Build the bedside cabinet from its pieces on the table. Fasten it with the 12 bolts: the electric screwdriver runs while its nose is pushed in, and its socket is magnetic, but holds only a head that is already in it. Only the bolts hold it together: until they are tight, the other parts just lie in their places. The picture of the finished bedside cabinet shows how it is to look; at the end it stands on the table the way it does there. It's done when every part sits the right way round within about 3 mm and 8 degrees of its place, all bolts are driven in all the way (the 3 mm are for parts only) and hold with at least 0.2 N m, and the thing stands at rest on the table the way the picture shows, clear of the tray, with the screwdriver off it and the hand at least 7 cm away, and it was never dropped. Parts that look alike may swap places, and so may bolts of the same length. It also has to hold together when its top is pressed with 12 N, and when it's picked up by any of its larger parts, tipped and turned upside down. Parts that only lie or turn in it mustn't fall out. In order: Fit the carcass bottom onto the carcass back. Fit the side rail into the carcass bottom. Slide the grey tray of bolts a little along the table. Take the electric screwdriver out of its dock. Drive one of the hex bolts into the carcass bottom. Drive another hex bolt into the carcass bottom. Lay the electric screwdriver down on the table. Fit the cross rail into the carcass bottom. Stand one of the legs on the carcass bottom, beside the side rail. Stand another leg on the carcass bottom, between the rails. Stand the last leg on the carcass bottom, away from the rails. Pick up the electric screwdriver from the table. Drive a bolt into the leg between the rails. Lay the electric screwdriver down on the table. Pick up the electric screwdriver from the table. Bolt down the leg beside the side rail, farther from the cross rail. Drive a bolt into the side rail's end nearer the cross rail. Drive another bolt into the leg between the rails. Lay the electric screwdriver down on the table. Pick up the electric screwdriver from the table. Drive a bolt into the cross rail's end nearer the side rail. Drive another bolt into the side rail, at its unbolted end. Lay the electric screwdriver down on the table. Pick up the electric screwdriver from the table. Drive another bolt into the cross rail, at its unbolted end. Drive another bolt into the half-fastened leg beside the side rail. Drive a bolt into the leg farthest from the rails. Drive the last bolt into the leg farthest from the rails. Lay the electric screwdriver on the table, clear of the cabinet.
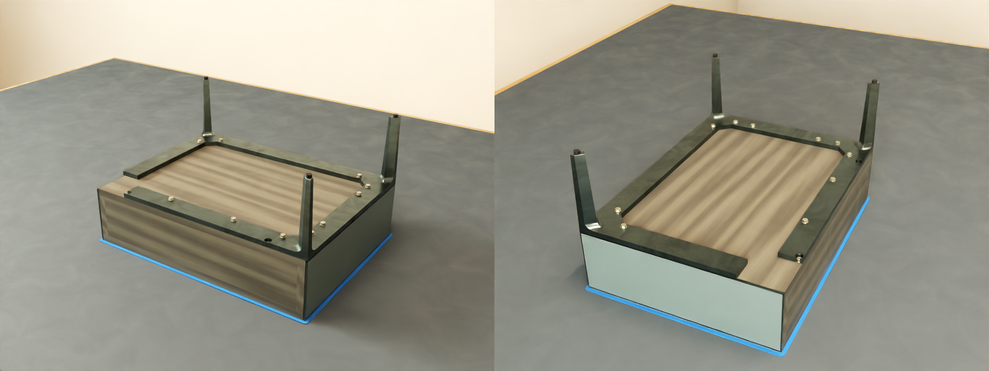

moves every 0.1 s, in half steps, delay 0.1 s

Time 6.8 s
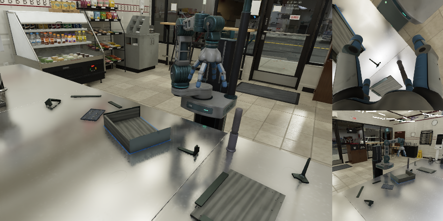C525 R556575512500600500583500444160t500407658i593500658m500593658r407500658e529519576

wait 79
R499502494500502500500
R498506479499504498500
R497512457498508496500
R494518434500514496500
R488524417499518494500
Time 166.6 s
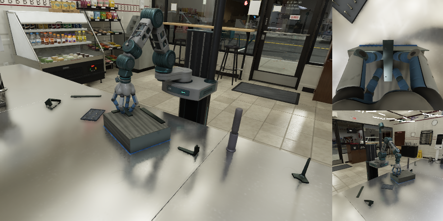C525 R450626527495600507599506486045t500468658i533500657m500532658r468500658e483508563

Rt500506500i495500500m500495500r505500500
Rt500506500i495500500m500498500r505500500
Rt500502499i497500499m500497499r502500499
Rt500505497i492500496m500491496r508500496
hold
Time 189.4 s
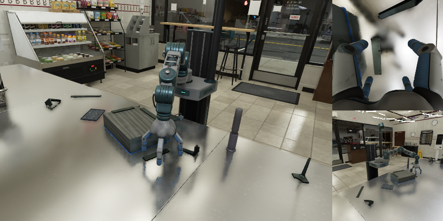C525 R505638449500600500488500401134t500424658i578500658m500577658r423500657e515544514

R478468524t500512500i489500500m500488500r512500500
R481480521502498499500t500512500i489500500m500488500r512500500
R488490512t500511500i489500500m500488500r512500500
R495498507t500512500i489500500m500488500r512500500
Rt500512500i489500500m500488500r512500500
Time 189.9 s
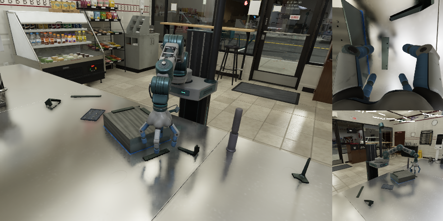C525 R501631454500600500490500400100t500441658i563500658m500560658r440500657e512536518

Rt500512500i488500500m500488500r512500500
Rt500512500i488500500m500488500r512500500
Rt500511500i488500500m500488500r512500500
Rt500506500i487500500m500494500r510500500
Rt500504500i494500500m500495500r505500500
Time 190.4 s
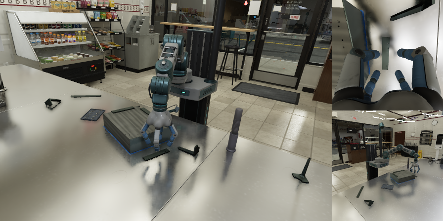C525 R501631454500600500490500401063t500460658i545500658m500543658r457500658e512536519

Ri494500500m500496500r504500500
Rt500506498i493500498m500492498r507500498
Rt500510497i486500496m500485496r514500496
Rt500512496i482500494m500481494r519500494
Rt500495501i503500501m500504501r495500501
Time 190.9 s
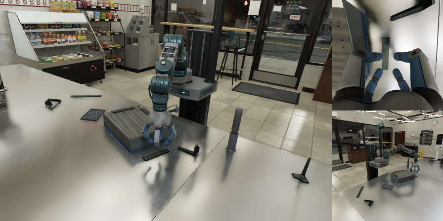C525 R501631454500600500490500401037t500471655i528500655m500527654r473500654e512536519

Ri509500503m500510503
Rt500491503
hold
Rr498500501
hold
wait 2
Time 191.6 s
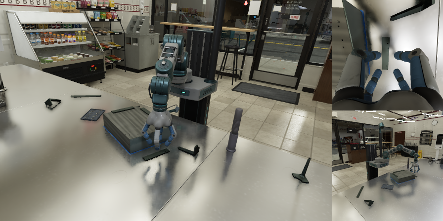C525 R501631454500600500490500401055t500462658i537500658m500537657r462500658e512536519

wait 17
R500502500t500502499i497500499m500498499r503500499
R497510499t500505498i492500498m500493498r508500498
R494524501500502500500t500509497i487500496m500488496r513500496
R491540504500506500500t500509497i486500495m500486495r514500495
R491548504t500497502i505500502m500504502r496500502
R495546503500504500500
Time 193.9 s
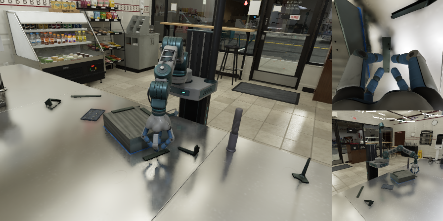C525 R499639455500600501487501401036t500471655i525500654m500526654r474500654e511540517

R497538504m500510504
R499524503i505500501
R499512503r498500500
hold
hold
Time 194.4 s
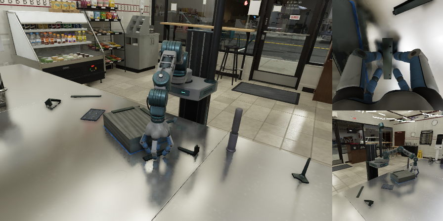C525 R499645455500600501486501401051t500465658i535500657m500535658r465500657e510543516

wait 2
Rt500501500m500499500
R500502500i499500500r501500500
R500504500
R500504500
R500504500
R500504500
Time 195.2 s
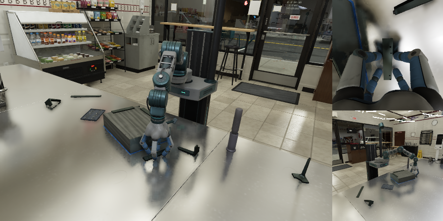C525 R499646455500600501486501401050t500465658i535500657m500534657r465500657e510543516

hold
R500500500
Rm500501500
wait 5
Rt500506500i495500500m500496500r504500500
R501500502499502503500
Rt500506500m500496500r505500500
Rt500506500i495500500m500496500r504500500
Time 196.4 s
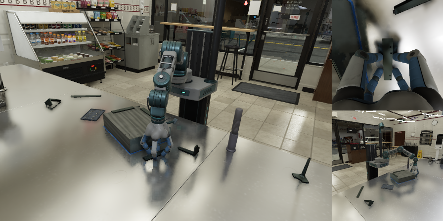C525 R499646455499600500486500401042t500471658i531500657m500531657r469500657e511543516

R498502501t500506500i495500500m500496500r504500500
R498506501t500500499m500496500r504500500
Rt500499499i501500500m500501500r504500500
R498508501m500501500r504500500
Rt500503499i496500499m500496499r502500499
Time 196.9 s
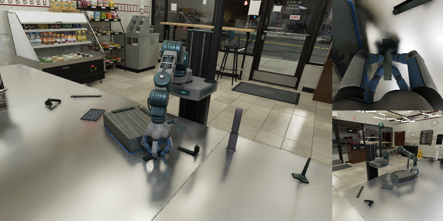C525 R499646455499600500486500401037t500473657i528500657m500529657r474500657e511543516

Rt500506498i491500497m500491497r506500497
Rr507500497
hold
Rt500504499
Ri493500498m500494498r505500498
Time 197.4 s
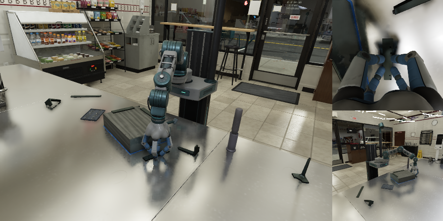C525 R499646455499600500486500401028t500477656i524500656m500524656r477500656e511543516

Rt500504498i492500497m500493497r507500497
Rt500505498i491500497m500492497r508500497
Rt500506498i490500496m500491496r509500496
Ri489500496m500489496r510500496
Rt500507497i487500495m500488495r511500495
Rt500508496i486500494m500487494r513500494
Rt500509496i485500493m500486493r514500493
Ri484500493m500485493r515500493
Rt500510495i483500492m500484492r516500492
Rt500511495i482500491m500482491r517500491
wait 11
R498506501
R498502501
R498496501
R498488501
R498478501
R499472503
R500470500
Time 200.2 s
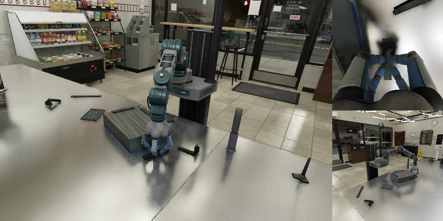C525 R498644455499600500486500401028t500477656i524500656m500524656r477500656e511541516

R500468500
R500464500
R501460502
R499450503
R499444503
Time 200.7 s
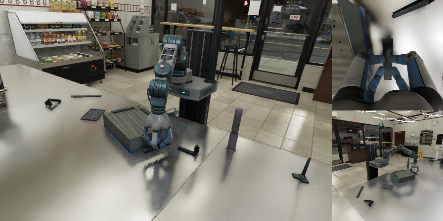C525 R498634456499600500486500401028t500477656i524500656m500524656r477500656e511536519

R496438504500502500500
R492436511502506499500
R479442521502514499500
R469456531501520502500
R454476543501528502500
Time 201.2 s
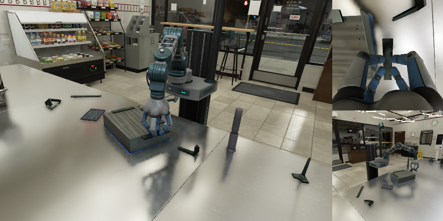C525 R495617459499600500478500402028t500477656i524500656m500524656r477500656e510525526

R442492549503536501500
R433502558503542501500
R435504563503544501500
R440504568501544502500
R441504570502546504500
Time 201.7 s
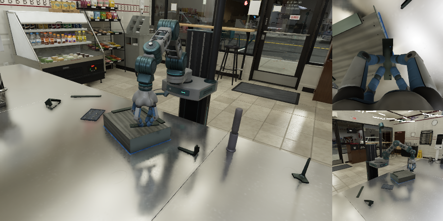C525 R480616474498600502446501416028t500477656i524500656m500524656r477500656e503518535

R444504572502546504500
R448502575502548504500
R450502579502548504500
R452506579501548502500
R454506579501546502500
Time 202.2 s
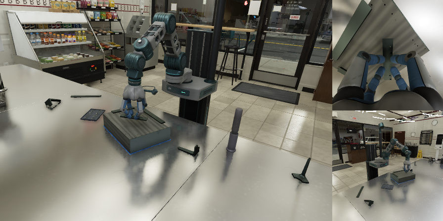C525 R467617492496600504417499444028t500477656i524500656m500524656r477500656e500513543

R453506581502548504500
R458504581502548504500
R464502580502546504500
R470502575502544504500
R474506569500542504500
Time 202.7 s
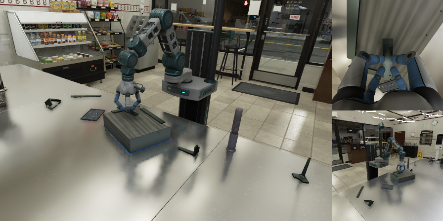C525 R455618516496600506401496489028t500477656i524500656m500524656r477500656e495508555

R478510555500534504500
R482512540501524502500
R487510524501514502500
R491508513501508502500
hold
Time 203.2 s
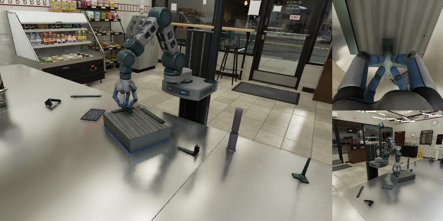C525 R450621528495600507401494512027t500477656i524500656m500524656r477500656e494507558

hold
hold
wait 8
R500500500
R500504500
R499508498
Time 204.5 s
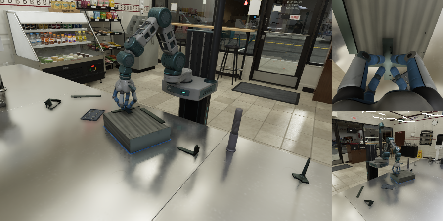C525 R450622528494600507401493513027t500477656i524500656m500524656r477500656e493507558

R500512500
R500514500
R500512500
R499510498
hold
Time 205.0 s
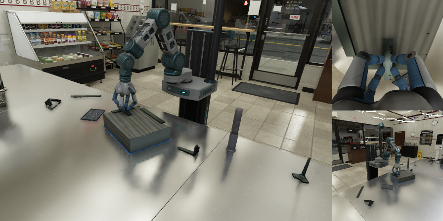C525 R450625528494600508401493513028t500477656i524500656m500524656r477500656e492508556

R500502500m500483492r516500492
R500502500500502500500t500505497i489500495m500490495r509500495
Rt500496501i502500500m500502500r497500500
Rt500490502i509500502m500509502r490500502
Rt500489502i511500502m500511502r488500502
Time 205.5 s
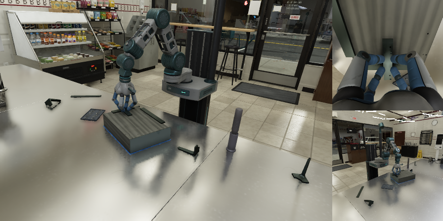C525 R450625528495600507401494514029t500476656i524500656m500524656r476500655e491508556

Rt500490502i511500502m500511502
Rt500497500i505500500m500504500r496500500
Ri501500500r499500500
Rm500499500
Rt500501500i499500500
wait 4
R500498500t500498500i502500500m500502500r499500500
R500492500
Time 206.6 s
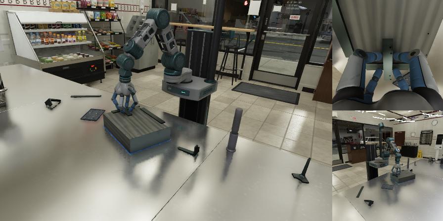C525 R450625528495600507401494514049t500466657i534500658m500534658r466500657e491509556

R498484501499500498500
R496474506496506496500r499500500
R491466513489512492500
R487466522480522483500
R482470527474532475500
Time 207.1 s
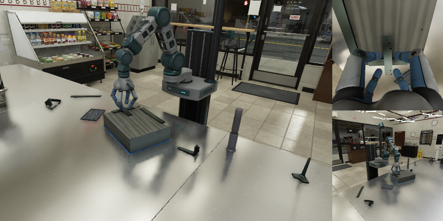C525 R449618530501600499403501523052t500465657i536500658m500536658r465500657e491506563

R478476529471538470500
R477482529470540466500
R476490532470540461500
R474500533471538459500
R475510530474536457500
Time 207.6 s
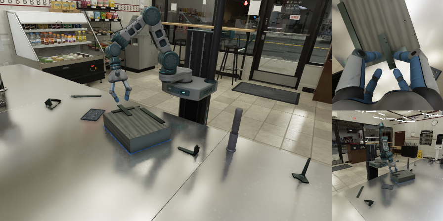C525 R444614536523593472420534548052t500465657i536500658m500536658r464500657e480506575

R477520529476534456500
R477530529478532460500
R478538529482526464500
R486534521487518473500
R490526512492510484500
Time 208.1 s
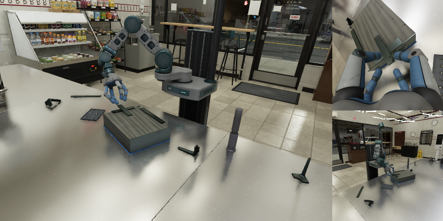C525 R439620543542574447453567557052t500465657i536500658m500536658r464500657e454519590

R496512506496506493500
R501504502499502498500
hold
hold
hold
hold
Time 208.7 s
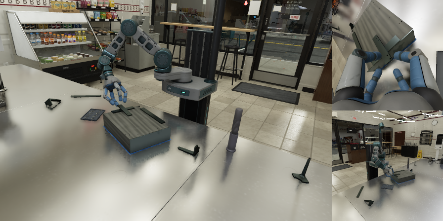C525 R438623544543571444458571557052t500465657i536500658m500536658r464500657e449524594

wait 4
R499500498t500501500i499500500m500499500r501500500
R502504495t500504499i494500498m500494498r506500498
R504510491t500507498i489500497m500489497r510500497
R508516485t500508497i487500496m500487496r512500496
R513518480t500504499i494500499m500494499r506500499
R513514482t500504499i494500498m500494498r506500498
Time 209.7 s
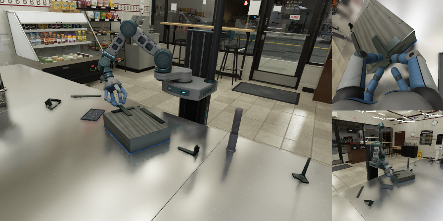C525 R439625542544571444458571557034t500472655i525500655m500525655r475500654e448525593

R513508485t500504500i495500499m500495499r505500499
R508504489
R504502494t500495503i509500504m500509504r492500504
R501500497i511500504m500510504r489500504
Rt500497502i507500504m500506503r492500504
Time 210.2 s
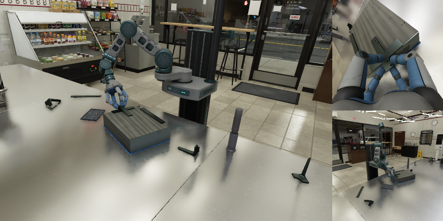C525 R441627538543571444458571557036t500471657i527500657m500527656r473500656e448526590

Rt500510500i492500501m500492501r508500501
Rt500503499i495500499m500496499r505500499
Rt500507498i489500496m500490497r511500496
Rt500508496i486500494m500487494r513500494
Ri488500495
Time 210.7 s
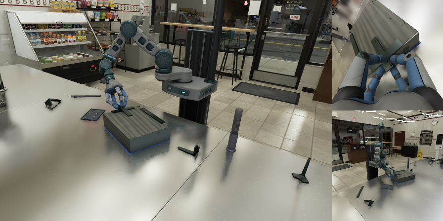C525 R441627538543571444458571557019t500480656i520500656m500518655r479500655e448526590

Rt500505498m500493497
Rm500495498
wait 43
Rt500499501i493500497m500497499r507500498
Rt500500501i492500497m500496498r509500497
Ri491500496m500495498
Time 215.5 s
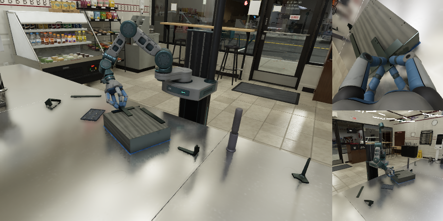C525 R441627538543571444458571557012t500484654i520500656m500516655r479500656e448526590

Rt500501500
Rr509500496
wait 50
R500498500t500502498i487500494m500492495r512500494
R502494499t500508495i478500488m500483490r522500488
R502488499t500512493i472500483m500477485r528500483
R503474496i472500482
R505458493t500507496i472500482r528500483
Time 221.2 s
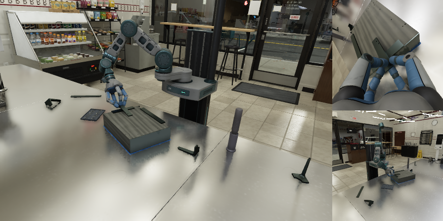C525 R442624538543571444458571557003t500490651i519500656m500513653r481500656e450524590

R508444489r528500482
R511436486t500505497i471500482r529500482
R515436481498496501500m500482488
R519440479496492504500m500484490
R516452483487478515500t500507496m500486491
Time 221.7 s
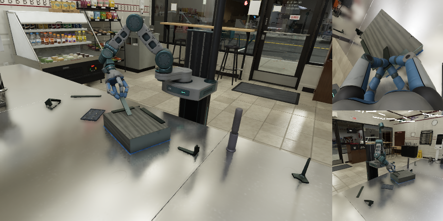C525 R444609535543571444456570556000t500489652i519500656m500509651r481500656e457516589

R511464486477464529500m500487492
R504476491468448538500
R503482496462438546500
R500488500460436549500i471500481
R500490500458436550500
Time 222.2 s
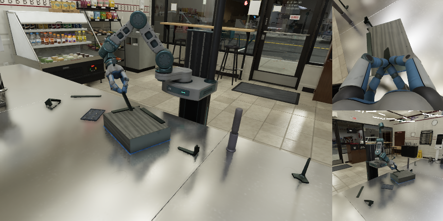C525 R446601532543571445419558512000t500489652i519500656m500509651r481500656e463512587

R499494498459434552500i471499481m500488492r529499481
R500498500461434551500i471499481m500488493r529499481
R500498500461436551500i471499481r529499481
R500498500461436551500i471499481r529499481e504502496
R500498500461434551500i471499481r529499481
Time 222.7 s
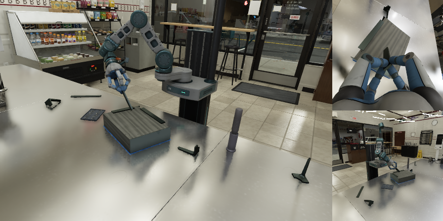C525 R446600532542571444419501441001t500490652i519500656m500509651r481500656e464512588

R502500499461434551500i471499481r529499481
R500500500459436552500i471499481r529499481
R499500503459436552500i470499481m500488493r530499481
R500500500461434551500i470498481r530498481
R500502500461434551500i470498480r530498480
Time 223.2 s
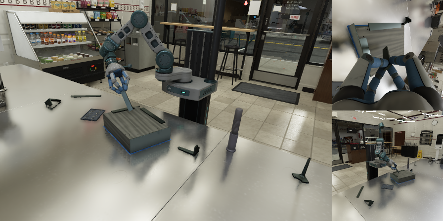C525 R447600532542571444479447418001t500490652i519500656m500509652r481500656e464512588

R500504500461436551500i470498480r530498480
R500508500463440547500i470498480m500488493r530498480
R499518503471452537500i470498480r530498480
R495530507479466526500i470498480r530498480
R491542513489482514500i470498480m500489493r530498480
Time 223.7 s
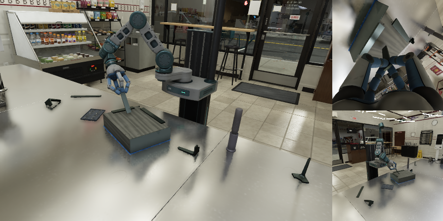C525 R446604532543570444539429441001t500490652i519500656m500509652r481500656e461514588

R487550518496494506500i470498480r530498480
R483558520i470498480m500489494r530498480
R482562522i470498480m500491495r530498480
R487560518t500505497i473497482m500495498r526497483
R493554513i474497482r525497483
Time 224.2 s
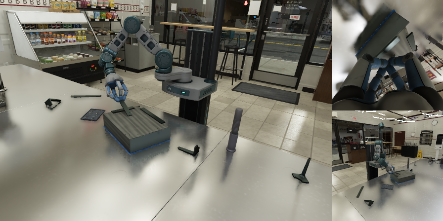C525 R442619538543570443542429444000t500490652i516500654m500506650r484500654e452521590

R497542508i474497482m500495498r525497483
R500528504t500509495i474497483m500496499r525497484
R499516503t500510493i474497483r525497483
R500510500i474496483r525496484
R499506498t500511492i474496483m500497500r525496484
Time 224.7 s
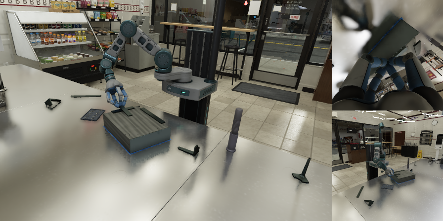C525 R442626539543570443541428444000t500487653i516500654m500507650r484500654e448525591

Ri474496483r525496484
Rt500512492i474496483r525496484
Ri474496483m500498501r525496484
Ri474495483r525495484
Ri475497484r524497485
R501500497t500506496i488498493m500499500r512498493
R501498497t500499500i501500500m500501500r499500500
Rt500498500i502500500m500502500r498500500
R499498498501500502500i501500500r499500500
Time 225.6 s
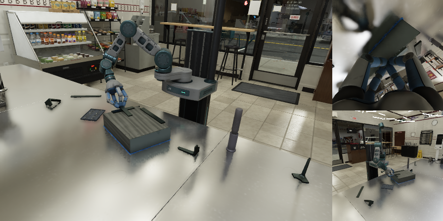C525 R442626539543570443542429443002t500486654i518500655m500507649r482500654e448525591

R496498502t500499500i501500500m500502501r499500500
R494498505
R490490512t500482502i516500501m500518504r484500501
R487478515504502498500t500477503i518500502m500523506r482500502
R489468514509510496500t500483503i515500502m500522506r485500502
